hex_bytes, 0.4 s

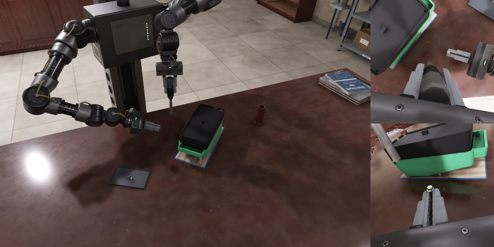R -132 847 985, 94 34 4, 1 8 -100, 4. L -66 665 1025, 2 97 -23, -100 0 -8, 29. Base. Camera 922, 0 64 77, 100 0 0

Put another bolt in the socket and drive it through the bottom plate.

84667D8FF80694F72AFF67C49388EB7E67F786CFFF800800800
